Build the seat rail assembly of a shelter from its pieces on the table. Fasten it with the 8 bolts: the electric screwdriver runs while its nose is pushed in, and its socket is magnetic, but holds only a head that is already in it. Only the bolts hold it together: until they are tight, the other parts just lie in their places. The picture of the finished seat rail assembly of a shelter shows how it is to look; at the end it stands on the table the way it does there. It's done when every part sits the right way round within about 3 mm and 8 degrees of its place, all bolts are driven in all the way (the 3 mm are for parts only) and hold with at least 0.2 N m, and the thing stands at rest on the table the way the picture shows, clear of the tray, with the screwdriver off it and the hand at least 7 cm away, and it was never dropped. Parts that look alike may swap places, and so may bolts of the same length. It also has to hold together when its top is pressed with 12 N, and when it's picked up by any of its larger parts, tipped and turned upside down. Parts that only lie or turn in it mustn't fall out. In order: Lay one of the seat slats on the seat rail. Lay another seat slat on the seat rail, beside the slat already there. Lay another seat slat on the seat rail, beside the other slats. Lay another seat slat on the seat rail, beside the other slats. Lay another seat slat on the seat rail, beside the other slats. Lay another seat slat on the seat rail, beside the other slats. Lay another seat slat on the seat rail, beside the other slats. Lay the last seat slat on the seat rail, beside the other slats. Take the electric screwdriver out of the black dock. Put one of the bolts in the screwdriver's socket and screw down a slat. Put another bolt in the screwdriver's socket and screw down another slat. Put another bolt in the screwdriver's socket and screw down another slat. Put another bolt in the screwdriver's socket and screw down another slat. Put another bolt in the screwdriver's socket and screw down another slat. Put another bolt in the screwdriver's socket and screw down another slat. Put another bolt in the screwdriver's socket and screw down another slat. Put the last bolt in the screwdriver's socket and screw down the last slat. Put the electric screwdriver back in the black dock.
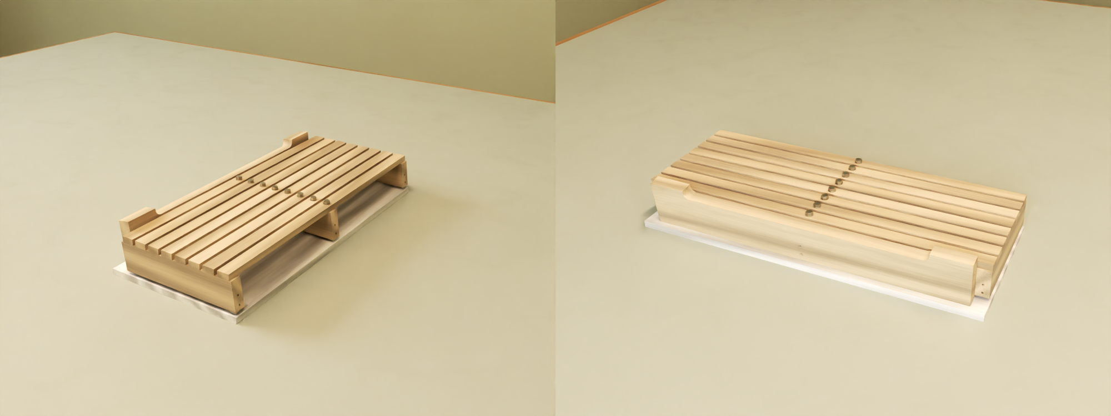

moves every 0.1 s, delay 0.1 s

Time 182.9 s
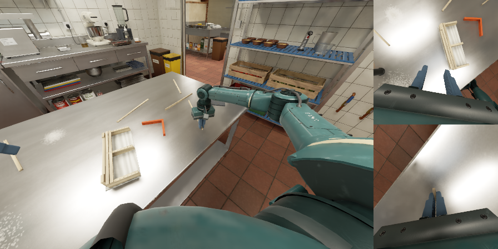C542 R520621378499600500403499475005e575554328 L389563295502591542600499497040e367535203 E476542

R487471496507487502500
R479474494511481503500
R474476492514476503500
R471478490516473503500e506490499
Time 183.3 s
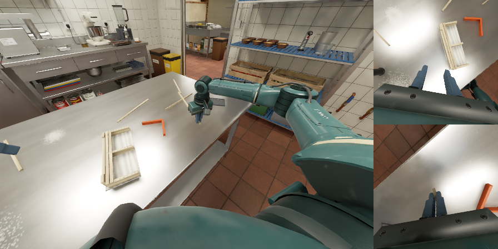C542 R513609376495599512411501455005e578550327 L389563295502591542600499497040e367535203 E476542

R469478490518472502500
R469478490519472500500
R470478490519472498500
R470478491520473496500
